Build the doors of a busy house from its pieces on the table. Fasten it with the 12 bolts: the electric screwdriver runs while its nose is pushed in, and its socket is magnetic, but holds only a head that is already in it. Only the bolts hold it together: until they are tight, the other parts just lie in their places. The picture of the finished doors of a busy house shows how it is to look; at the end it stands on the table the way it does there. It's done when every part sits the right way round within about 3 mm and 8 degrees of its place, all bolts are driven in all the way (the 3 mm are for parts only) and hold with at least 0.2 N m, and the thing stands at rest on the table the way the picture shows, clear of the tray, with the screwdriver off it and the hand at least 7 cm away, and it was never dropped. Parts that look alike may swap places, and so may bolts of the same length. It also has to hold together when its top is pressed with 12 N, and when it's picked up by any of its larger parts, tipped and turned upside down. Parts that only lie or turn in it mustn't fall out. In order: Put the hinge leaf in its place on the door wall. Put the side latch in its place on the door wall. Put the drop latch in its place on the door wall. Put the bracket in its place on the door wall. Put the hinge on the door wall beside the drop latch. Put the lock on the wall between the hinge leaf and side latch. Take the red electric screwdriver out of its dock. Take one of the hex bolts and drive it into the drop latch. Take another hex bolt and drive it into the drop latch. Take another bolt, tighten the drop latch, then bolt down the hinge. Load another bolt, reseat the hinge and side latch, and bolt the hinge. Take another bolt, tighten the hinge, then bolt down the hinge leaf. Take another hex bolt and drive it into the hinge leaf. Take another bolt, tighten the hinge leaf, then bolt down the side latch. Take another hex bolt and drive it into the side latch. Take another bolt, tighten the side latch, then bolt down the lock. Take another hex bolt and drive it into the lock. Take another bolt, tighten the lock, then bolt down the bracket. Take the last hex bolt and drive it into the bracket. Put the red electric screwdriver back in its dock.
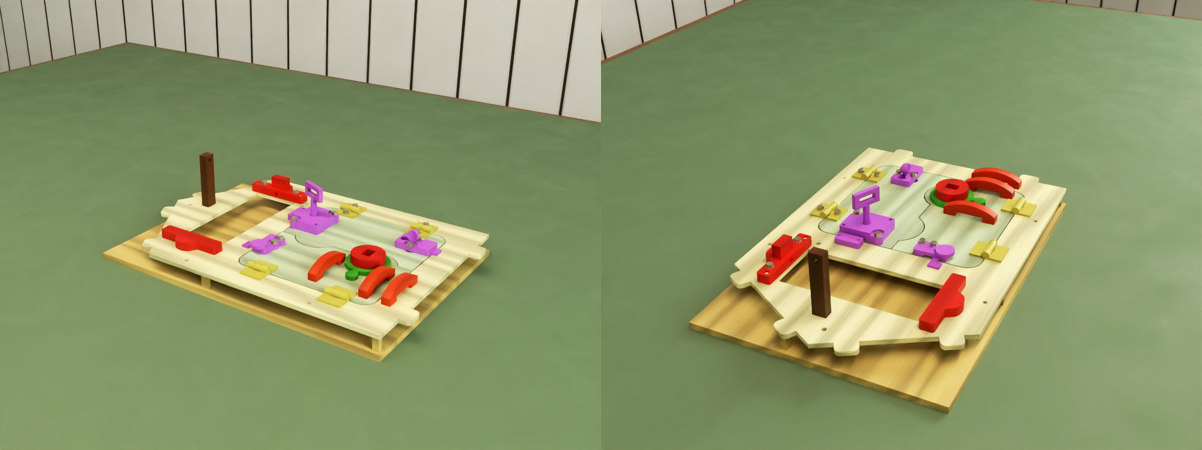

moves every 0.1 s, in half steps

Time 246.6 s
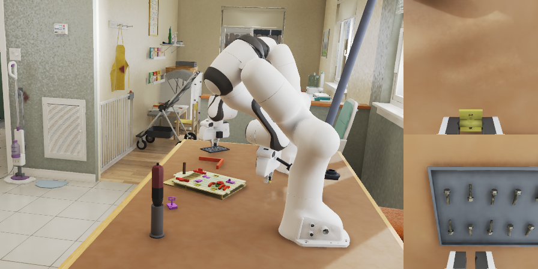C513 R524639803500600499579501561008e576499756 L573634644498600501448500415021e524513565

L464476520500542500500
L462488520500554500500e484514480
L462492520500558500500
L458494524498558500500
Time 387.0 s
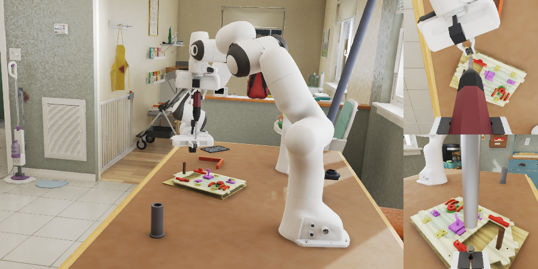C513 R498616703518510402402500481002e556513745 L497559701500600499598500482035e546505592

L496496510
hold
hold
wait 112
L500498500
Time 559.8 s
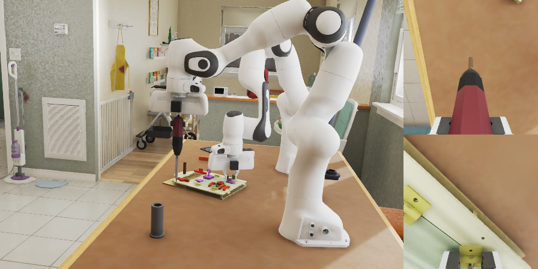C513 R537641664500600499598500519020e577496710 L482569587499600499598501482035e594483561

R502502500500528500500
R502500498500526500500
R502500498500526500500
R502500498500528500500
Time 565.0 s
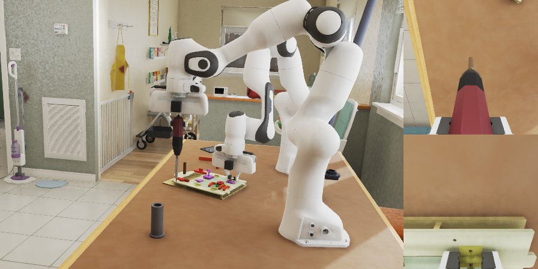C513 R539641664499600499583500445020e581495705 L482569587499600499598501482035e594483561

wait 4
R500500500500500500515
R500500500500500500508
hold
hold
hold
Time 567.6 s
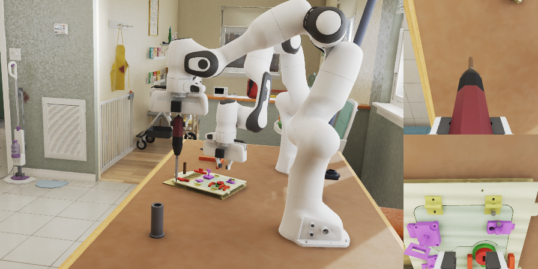C513 R526628661499600499582501443029e586491710 L482569587499600499598501482035e594483561

R410482482500504500500
R420486482500504500500
R432492484500504500500
R446500486
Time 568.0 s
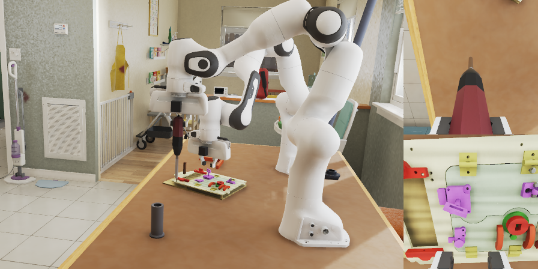C513 R510625658500600499581500441033e579495709 L482569587499600499598501482035e594483561

R454504488500502502500
R470512492
R488520494
R498522496
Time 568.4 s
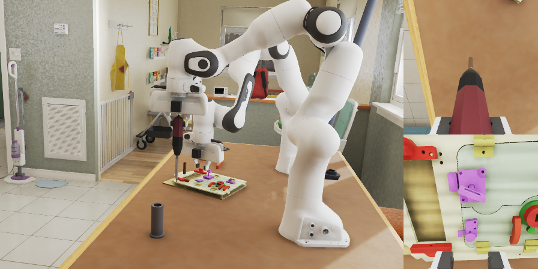C513 R504628656499600500581500441033e574498707 L482569587499600499598501482035e594483561

R500518500
R500512502
hold
hold
hold
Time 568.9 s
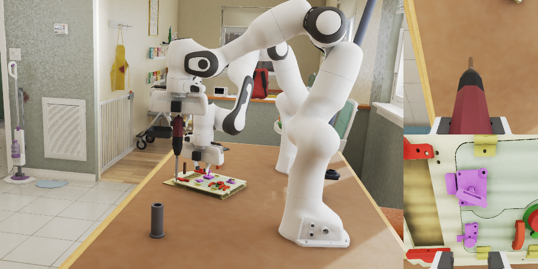C513 R504630656499600499581501441033e573500706 L482569587499600499598501482035e594483561

hold
hold
hold
hold
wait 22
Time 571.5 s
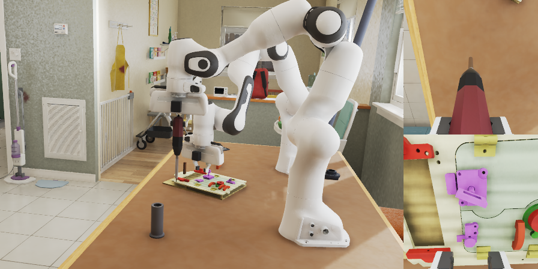C513 R504630656499600499581501441033e573500706 L482569587499600499598501482035e594483561

hold
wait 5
R500508500
R500522500500500500494
R502532500
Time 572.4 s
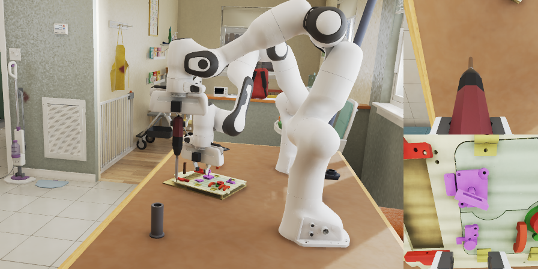C513 R504632656499600499581501441033e571501706 L482569587499600499598501482035e594483561

R502534498
R500528498
R500522500
R498514498
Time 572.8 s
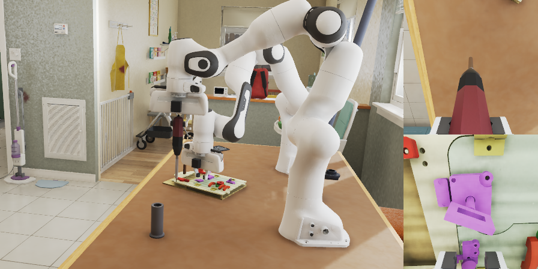C513 R504639656499600500580501441027e568504704 L482569587499600499598501482035e594483561

R500510498
R502508500
hold
R500504502
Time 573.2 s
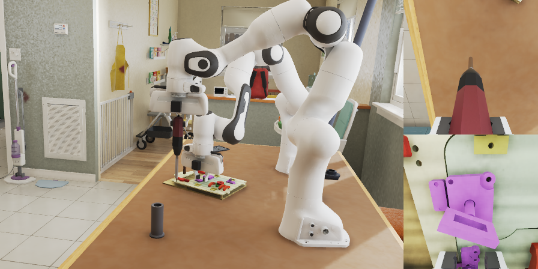C513 R505641656499600499581501441027e567505703 L482569587499600499598501482035e594483561

hold
R500504500
R500502500500500500473
R500502500
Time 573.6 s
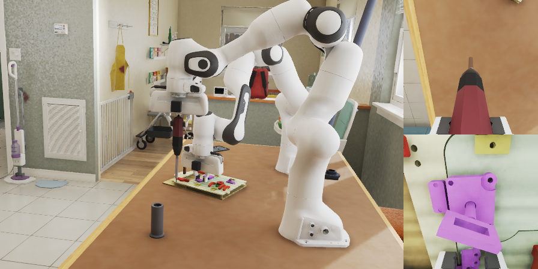C513 R504641656499600500581501441027e567505703 L482569587499600499598501482035e594483561

hold
hold
hold
hold
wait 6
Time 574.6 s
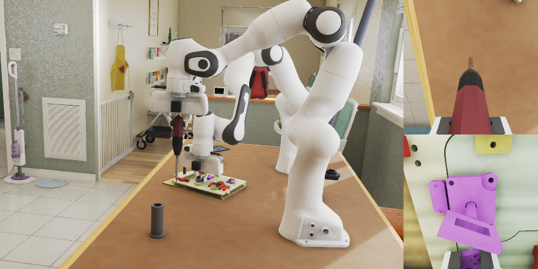C513 R504641656499600500581501441017e567505703 L482569587499600499598501482035e594483561

hold
R502496500
R502492502500498500500
R498490502500496500500
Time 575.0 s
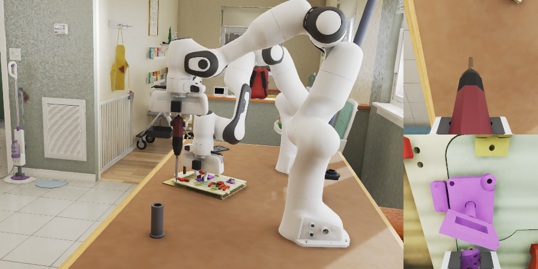C513 R505640656499600500581501442017e567505704 L482569587499600499598501482035e594483561

R496490500500496500500
R494492500500496500500
R496494502500496500500
hold
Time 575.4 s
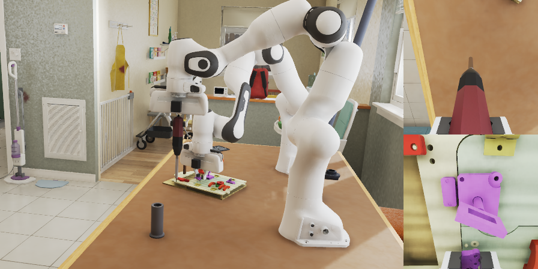C513 R504639656499600499583501444017e568504704 L482569587499600499598501482035e594483561

R500498500
hold
hold
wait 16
R500504500496498492500
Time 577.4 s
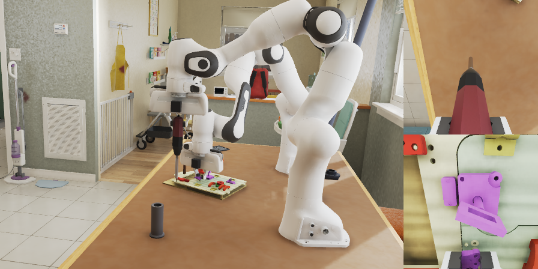C513 R504639656499600499583500444017e568504705 L482569587499600499598501482035e594483561

R500506498494498486500
R500506500494500486500
R500504498496500488500
R500506502
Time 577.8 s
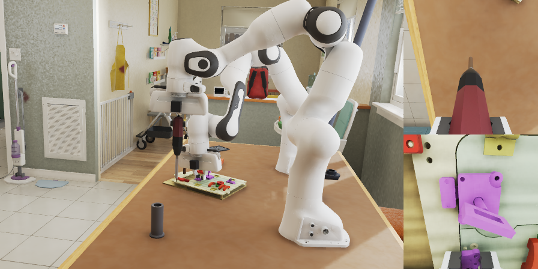C513 R504640656509599496583490445017e564506707 L482569587499600499598501482035e594483561

R500506502
R500506502
hold
R500504500
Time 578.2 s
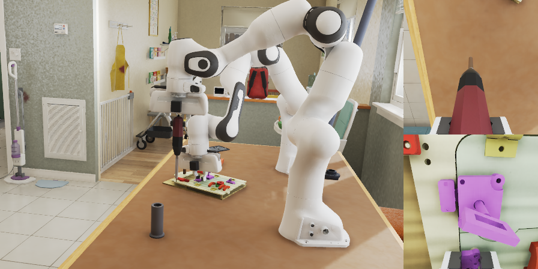C513 R504641656509600496583490445017e564506707 L482569587499600499598501482035e594483561

R500504500
R500504498
R502504498
R502504500
R500504500
hold
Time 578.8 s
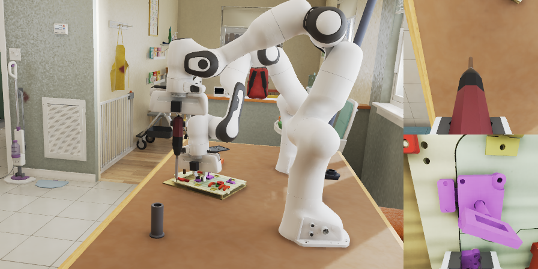C513 R504641656509600496583491445017e564507707 L482569587499600499598501482035e594483561

R500504500
hold
R498504500
hold
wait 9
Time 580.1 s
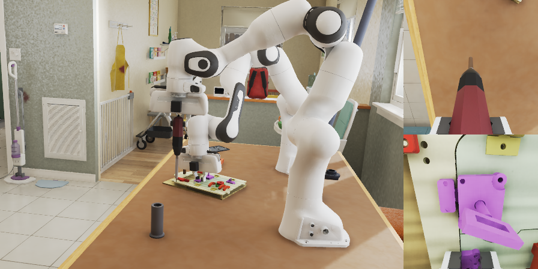C513 R504642656509600496583491445017e563507707 L482569587499600499598501482035e594483561

hold
hold
hold
hold
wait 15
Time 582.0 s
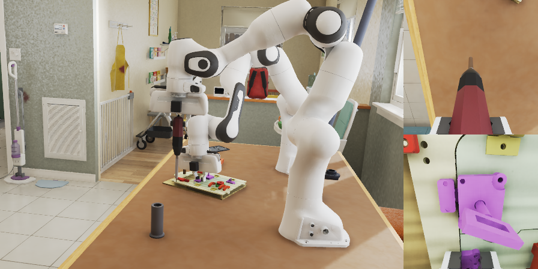C513 R504642656509600496583491445017e563507707 L482569587499600499598501482035e594483561

hold
hold
hold
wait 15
R500504500498498498514
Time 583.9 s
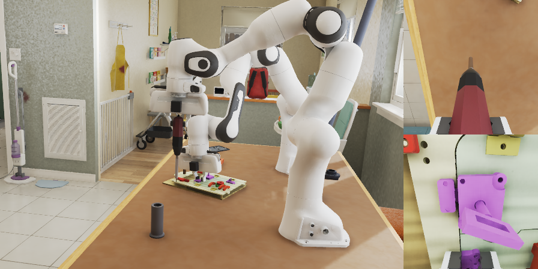C513 R504642656509600496583491445017e563507707 L482569587499600499598501482035e594483561

R500504500498498498508
hold
hold
R500506500
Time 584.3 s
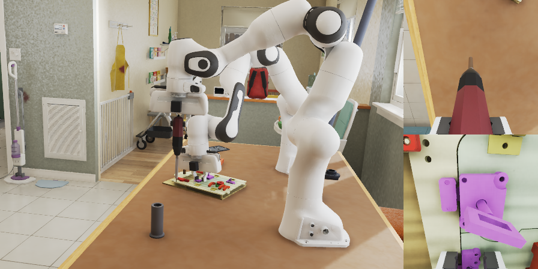C513 R503641656509600496583490445024e563507707 L482569587499600499598501482035e594483561

hold
hold
hold
hold
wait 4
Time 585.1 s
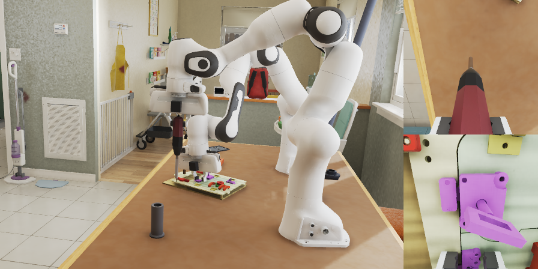C513 R503641656509599496583490445024e563507707 L482569587499600499598501482035e594483561

hold
hold
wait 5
R502504500
R502490500 L506500510
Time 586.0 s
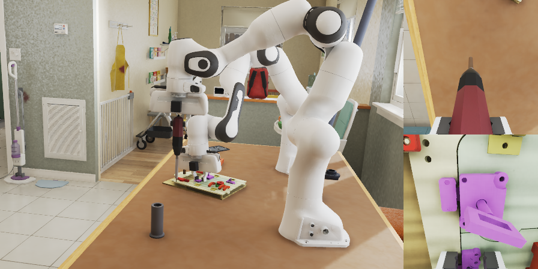C513 R503641656509599496583490445025e563507707 L482569587499600499598501482035e594483561

R502470500500500498484 L514502522
R504452512 L526502536
R508442528 L536502548
R512454558500490502500 L548504562
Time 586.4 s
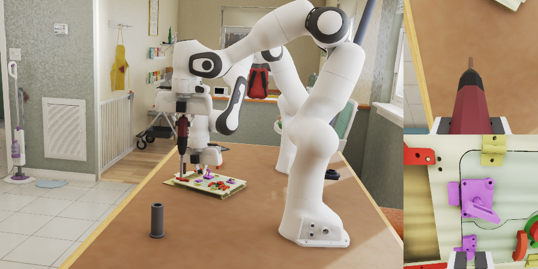C513 R505633659510599496583490445007e569501711 L487570594499600499598501482035e597483561

R514470582498476504500 L556508570
R516486598498472502500 L560512578e530506510
R517492600498474502500 L560514580
R519496600500476502500 L560510580
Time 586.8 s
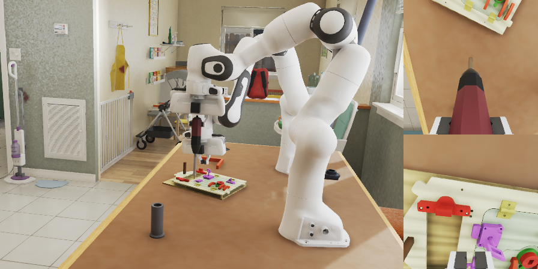C513 R508628679508600496592491462007e576494719 L499573611499600499598501482035e603485562

R519496600500478502500 L560508580
R518494598500478502500 L562508582
R516492596500478500500 L562512582
R516492596500476500500 L562512582
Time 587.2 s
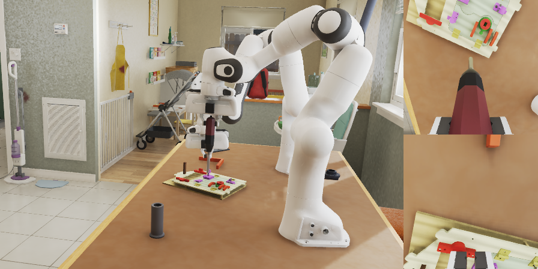C513 R512627700506600496598493479007e583490725 L513575628499600499598501482035e605485563

R517492600500476502500 L560510582e496500510
R519490602500478502500 L558508582
R521490604500478502500 L556510582
R521494606500478502500 L556512578
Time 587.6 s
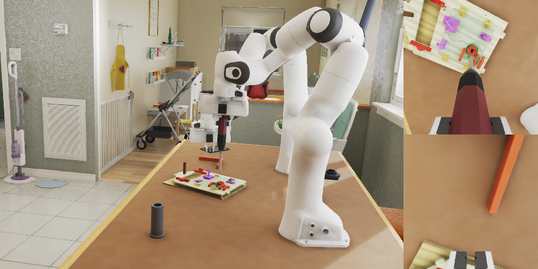C513 R516625722505600496600495497007e589487730 L526578646499600499598501482035e603485565

R523500606500478502500 L556510576
R521506602500478502500 L548510564
R519510600500476502500 L540510552e476500514
R519512600502476502500 L532512542
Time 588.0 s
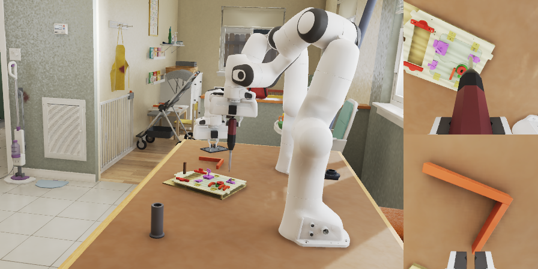C513 R519625741504600496599497513007e591487735 L535581659499600499598501482035e597485568

R521510600502478502500 L526512536
R520508598502478502500 L516516522
R518508598502478502500 L508518512
R516512598500478502500 L504518504
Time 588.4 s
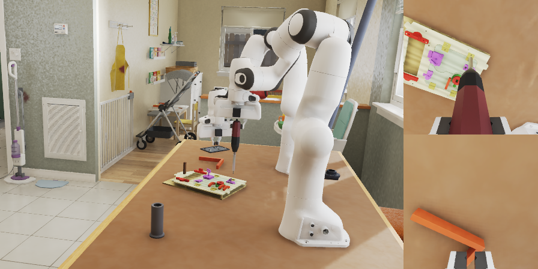C513 R524628766503600498594498533007e590488741 L541585666499600499598501482035e591484569

R517516600500478502500 L502514500
R517514600502478502500
R520510598502476502500 L500500500
R522508594502478502500
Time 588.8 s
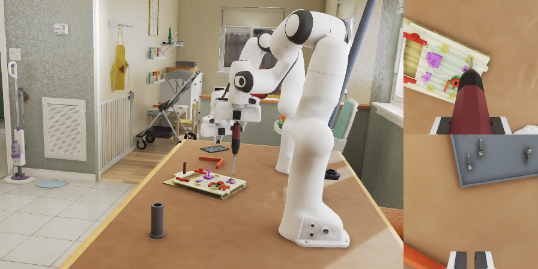C513 R528631784502600498588499548007e588491750 L541587666499600499598501482035e590484570

R522510590502480502500
R516514576500480502500
R512514562500482502500
R510512550502488502500
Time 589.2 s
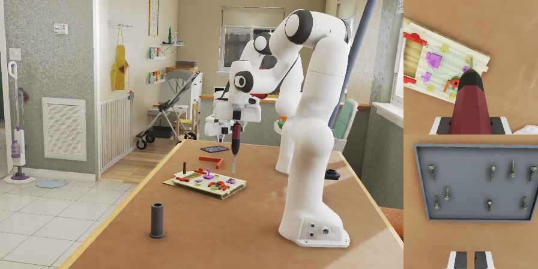C513 R532633804501600498578501563007e587494758 L541587666499600499598501482035e590484570

R508510542502494500500e490512516
R506514528
R500520512
R502520504
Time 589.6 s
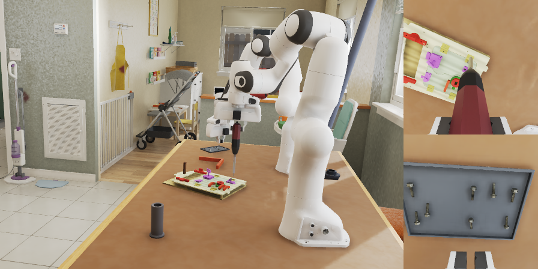C513 R533636810501600498576501565007e585497762 L541587666499600499598501482035e590484570

R500516502
R498508502
hold
hold
